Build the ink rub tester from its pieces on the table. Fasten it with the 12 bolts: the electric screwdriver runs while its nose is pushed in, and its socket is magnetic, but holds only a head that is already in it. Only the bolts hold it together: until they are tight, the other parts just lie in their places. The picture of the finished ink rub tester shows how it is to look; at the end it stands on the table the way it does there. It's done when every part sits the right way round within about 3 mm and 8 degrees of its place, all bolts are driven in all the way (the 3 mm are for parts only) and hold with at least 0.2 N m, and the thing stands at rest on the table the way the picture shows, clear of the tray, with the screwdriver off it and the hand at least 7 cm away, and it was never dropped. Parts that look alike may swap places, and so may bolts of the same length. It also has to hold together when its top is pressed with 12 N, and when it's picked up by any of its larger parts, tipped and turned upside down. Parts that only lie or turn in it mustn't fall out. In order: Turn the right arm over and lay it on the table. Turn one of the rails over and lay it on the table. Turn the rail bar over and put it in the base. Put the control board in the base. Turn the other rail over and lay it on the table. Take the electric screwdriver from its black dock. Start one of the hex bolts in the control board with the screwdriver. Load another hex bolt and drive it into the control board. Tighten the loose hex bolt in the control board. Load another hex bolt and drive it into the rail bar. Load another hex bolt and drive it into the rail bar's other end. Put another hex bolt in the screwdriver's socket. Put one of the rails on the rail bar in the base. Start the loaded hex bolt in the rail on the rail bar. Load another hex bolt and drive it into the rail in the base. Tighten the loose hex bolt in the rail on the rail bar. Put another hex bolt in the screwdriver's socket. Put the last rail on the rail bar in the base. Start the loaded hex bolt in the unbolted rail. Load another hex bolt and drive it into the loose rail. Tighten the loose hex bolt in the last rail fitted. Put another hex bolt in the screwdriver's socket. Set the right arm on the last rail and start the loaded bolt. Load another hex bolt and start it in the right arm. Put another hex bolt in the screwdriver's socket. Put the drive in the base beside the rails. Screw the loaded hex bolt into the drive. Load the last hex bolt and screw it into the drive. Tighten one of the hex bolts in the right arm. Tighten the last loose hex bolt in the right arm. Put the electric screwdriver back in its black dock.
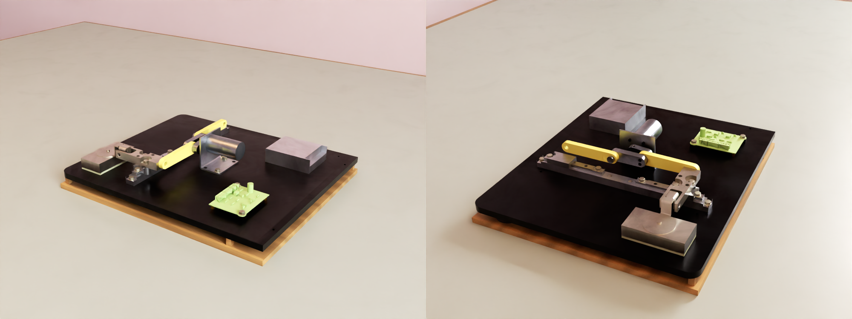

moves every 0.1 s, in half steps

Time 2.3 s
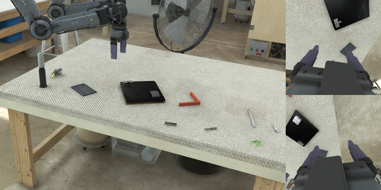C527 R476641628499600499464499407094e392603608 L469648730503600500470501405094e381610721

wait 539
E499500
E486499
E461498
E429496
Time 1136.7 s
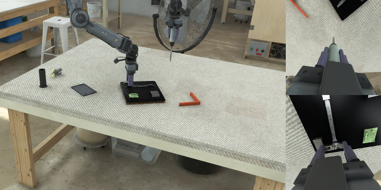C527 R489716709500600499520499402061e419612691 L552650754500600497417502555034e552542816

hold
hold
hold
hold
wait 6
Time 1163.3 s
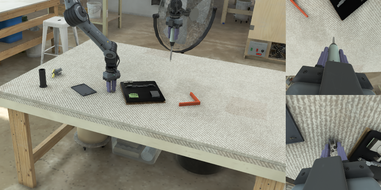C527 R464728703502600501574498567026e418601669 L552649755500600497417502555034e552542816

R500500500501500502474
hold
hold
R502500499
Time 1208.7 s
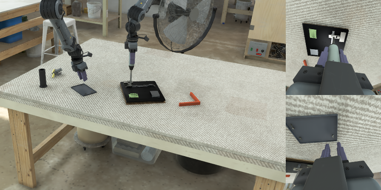C527 R418717721519596523425499566025e392591652 L491677713498600498480502598034e526565760

hold
hold
L500504500
L501504502
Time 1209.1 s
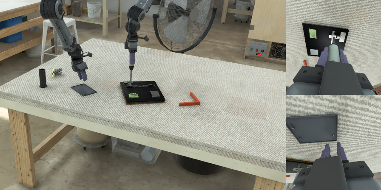C527 R418717721519596523425499566025e392591652 L491677713498600498480501598034e526565760

hold
hold
hold
hold
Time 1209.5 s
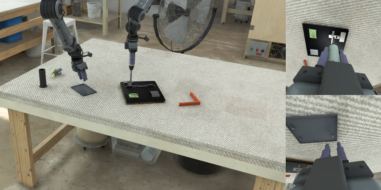C527 R418717721519596523425499566025e392591652 L491677713498600498480502598034e526565760

L500506500
hold
hold
L500504503
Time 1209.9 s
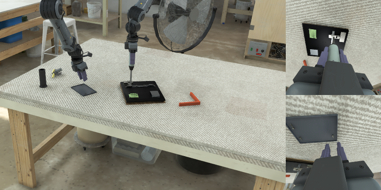C527 R418717721519596523425499566025e392591652 L491678712498600498480501598034e525566760

hold
hold
hold
hold
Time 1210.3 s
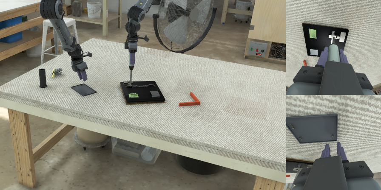C527 R418717721519596523425499566025e392591652 L491678713498600498480502598034e526566760

hold
hold
hold
hold
L501502502
